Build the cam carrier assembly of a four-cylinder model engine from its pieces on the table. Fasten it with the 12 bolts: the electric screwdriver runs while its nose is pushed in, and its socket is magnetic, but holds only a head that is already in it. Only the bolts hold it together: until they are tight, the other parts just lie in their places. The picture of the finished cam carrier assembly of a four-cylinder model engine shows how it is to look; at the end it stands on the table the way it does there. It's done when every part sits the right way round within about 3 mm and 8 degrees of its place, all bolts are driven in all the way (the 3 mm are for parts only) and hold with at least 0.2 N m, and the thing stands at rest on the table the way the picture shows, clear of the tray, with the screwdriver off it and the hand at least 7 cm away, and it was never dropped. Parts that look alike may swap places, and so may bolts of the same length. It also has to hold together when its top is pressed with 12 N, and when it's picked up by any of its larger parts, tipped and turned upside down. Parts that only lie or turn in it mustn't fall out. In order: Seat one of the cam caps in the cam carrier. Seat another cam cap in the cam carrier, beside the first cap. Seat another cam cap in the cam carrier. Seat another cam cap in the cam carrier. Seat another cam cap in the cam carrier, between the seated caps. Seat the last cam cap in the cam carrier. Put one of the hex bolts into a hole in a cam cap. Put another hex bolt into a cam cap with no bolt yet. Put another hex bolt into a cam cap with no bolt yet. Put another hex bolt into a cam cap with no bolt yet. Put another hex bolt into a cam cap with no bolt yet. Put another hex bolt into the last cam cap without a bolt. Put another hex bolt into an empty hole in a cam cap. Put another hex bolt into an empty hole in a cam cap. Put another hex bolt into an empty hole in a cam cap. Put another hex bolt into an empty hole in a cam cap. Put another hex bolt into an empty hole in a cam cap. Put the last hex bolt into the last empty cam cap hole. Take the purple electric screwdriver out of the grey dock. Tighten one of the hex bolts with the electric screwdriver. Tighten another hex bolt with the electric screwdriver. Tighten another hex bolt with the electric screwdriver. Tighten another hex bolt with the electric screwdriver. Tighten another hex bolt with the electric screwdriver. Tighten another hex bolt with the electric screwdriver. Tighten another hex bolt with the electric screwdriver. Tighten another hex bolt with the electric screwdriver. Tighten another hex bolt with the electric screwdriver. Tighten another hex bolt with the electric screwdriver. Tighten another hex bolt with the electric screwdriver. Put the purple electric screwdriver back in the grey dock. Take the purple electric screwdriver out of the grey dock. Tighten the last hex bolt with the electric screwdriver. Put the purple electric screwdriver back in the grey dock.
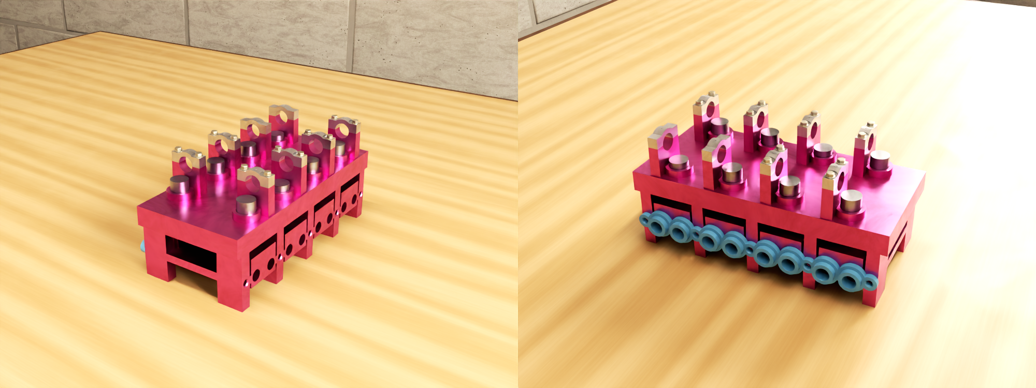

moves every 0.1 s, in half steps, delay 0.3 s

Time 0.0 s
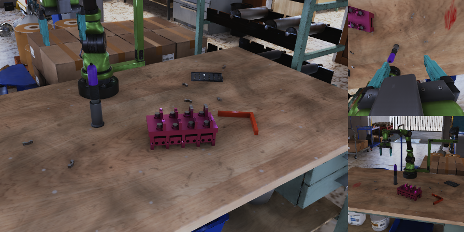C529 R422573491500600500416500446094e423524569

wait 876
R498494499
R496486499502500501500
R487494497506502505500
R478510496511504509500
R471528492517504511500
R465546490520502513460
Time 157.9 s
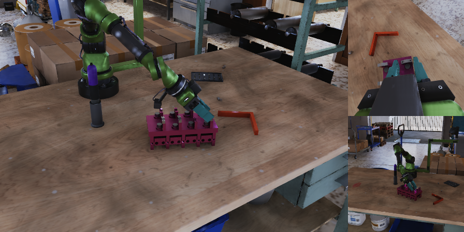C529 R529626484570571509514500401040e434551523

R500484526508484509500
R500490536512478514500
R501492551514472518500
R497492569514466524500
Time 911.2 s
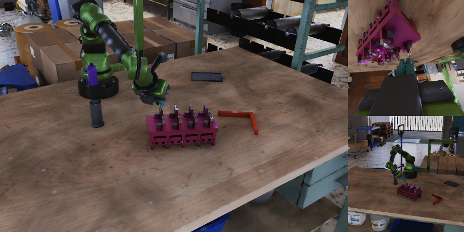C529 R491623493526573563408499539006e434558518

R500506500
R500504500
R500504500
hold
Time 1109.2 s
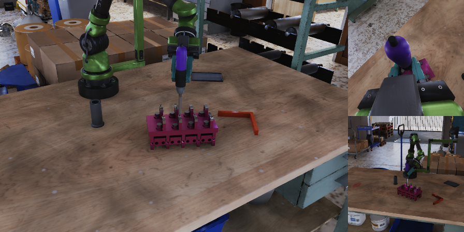C529 R506598482491568428401501513032e451531564

R499506502
hold
hold
R499506502
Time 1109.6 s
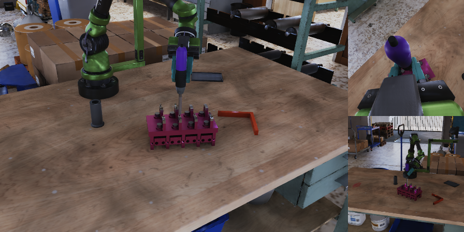C529 R506599482491568428401500513032e451531564

hold
R497508500
hold
R497508500
R499510502
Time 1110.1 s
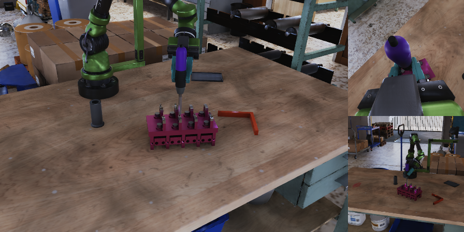C529 R506599482491568427401501513032e451531564

hold
hold
hold
hold
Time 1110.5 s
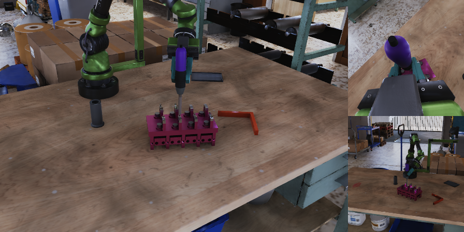C529 R506599482491568427401501513031e451531564

R497510500
R499508502
hold
hold
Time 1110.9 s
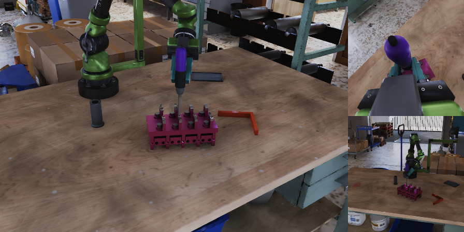C529 R506599482491568427401501513032e451531564

R499508502
hold
hold
R499508502
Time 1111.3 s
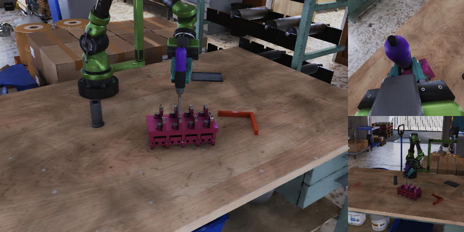C529 R506599483491568427401501513032e451531564

hold
hold
hold
hold
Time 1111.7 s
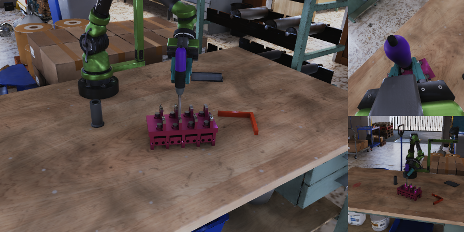C529 R506600483491568427401501513032e451531564

hold
R499508502
hold
hold
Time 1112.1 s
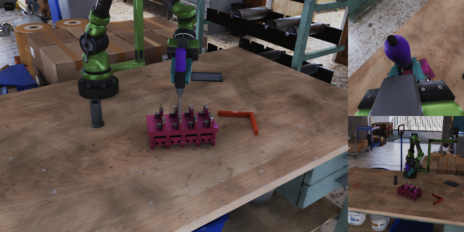C529 R506600483491568427401501513032e451531564

R500508500
hold
hold
hold
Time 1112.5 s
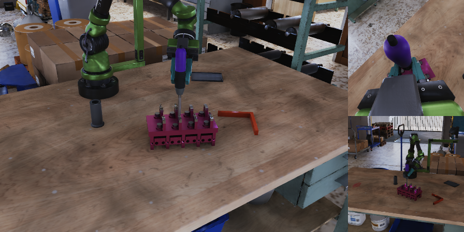C529 R506600483491568427401501513032e451531564

hold
hold
hold
hold
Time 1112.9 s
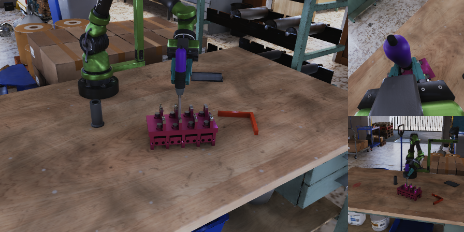C529 R506600483491568428401500513032e451531564

hold
hold
hold
R500508500
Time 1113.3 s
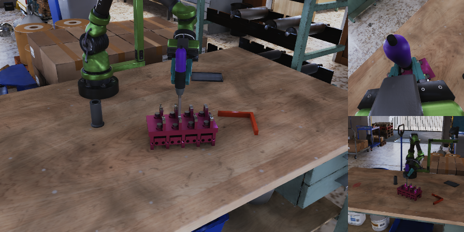C529 R506600483491568428401500513032e451531564

hold
hold
hold
hold
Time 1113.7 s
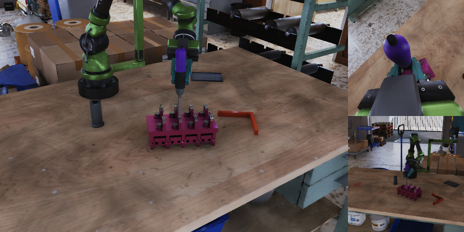C529 R506601483491568428401500513032e452531564

hold
hold
hold
hold
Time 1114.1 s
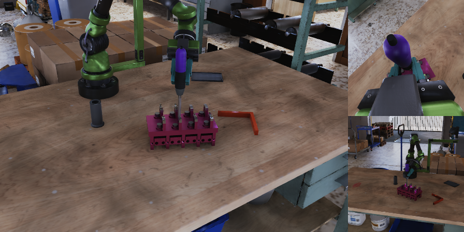C529 R506601483491569428401500513032e452531564

R499506502
R499508502
hold
hold
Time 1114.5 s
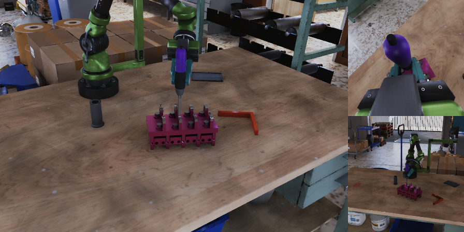C529 R506601483491568428401501513032e452531564

hold
hold
hold
R500506500
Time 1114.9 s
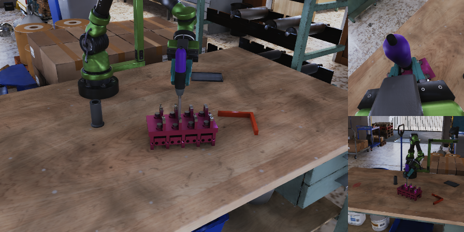C529 R506601483491568428401501513032e452531564

hold
hold
hold
hold
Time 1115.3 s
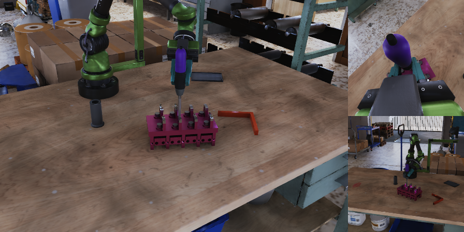C529 R506601483491568428401501513032e452531564

hold
hold
hold
hold
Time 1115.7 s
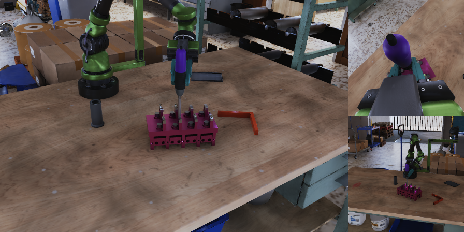C529 R506601483491568428401501513032e452531564

hold
hold
R500506500
hold
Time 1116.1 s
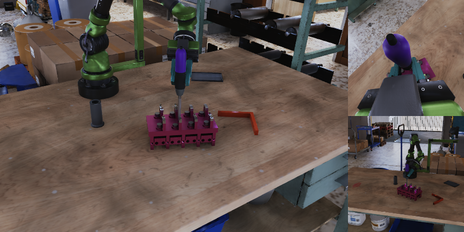C529 R506601483491568428401501513032e452531564

hold
hold
hold
hold
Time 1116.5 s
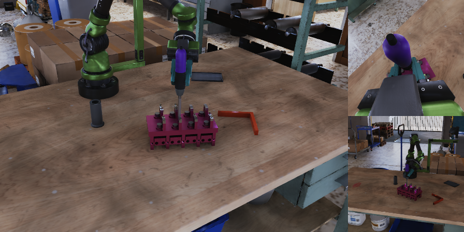C529 R506601483491569428401500513032e452531564

hold
hold
hold
R499506502
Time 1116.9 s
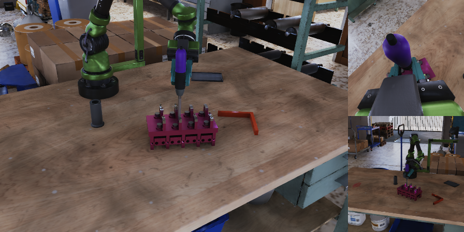C529 R506601483491569428401500513032e452531564

hold
hold
R500506500
hold
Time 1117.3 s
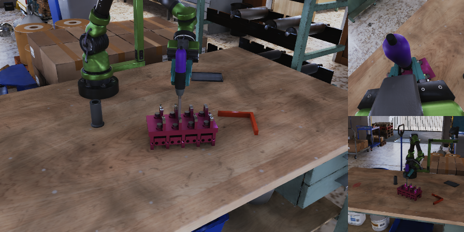C529 R506601483491568428401501513032e452531564

hold
hold
hold
hold
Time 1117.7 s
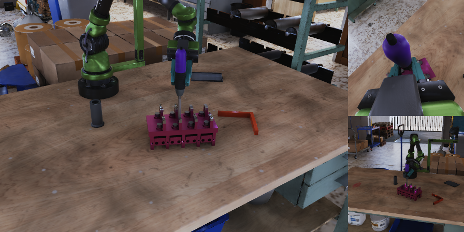C529 R506601483491568428401500512032e452531564

hold
hold
R500502500
R499494502
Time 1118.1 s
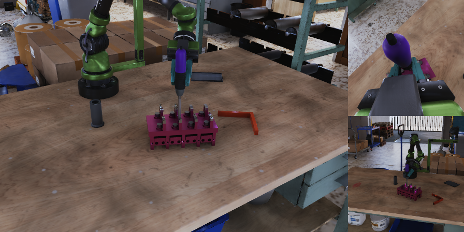C529 R506601483491568428401500513032e452531564

R500484500
R502472501
R510462503
R523470503
R536480503
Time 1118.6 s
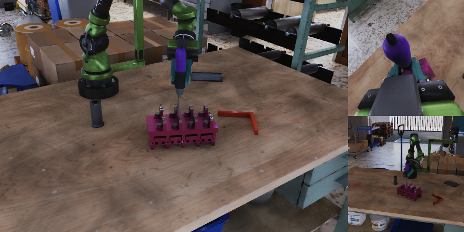C529 R506599483491569428401500513032e451531564

R540490504
R538496504
R530500503
R522502504
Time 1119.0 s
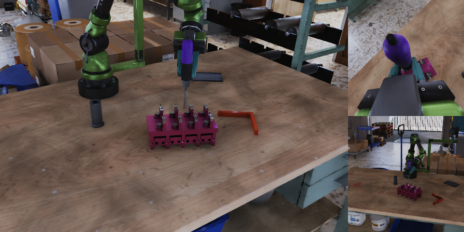C529 R512594484491569428401500513032e454532564

R513504503
R507504501
R504504501
R503502500
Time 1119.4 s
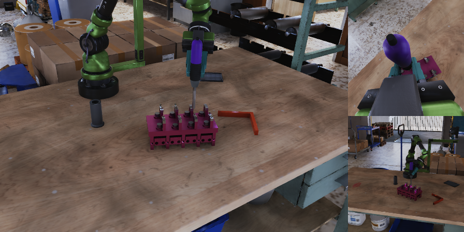C529 R517595484491569428401500513032e458534563

hold
hold
hold
hold
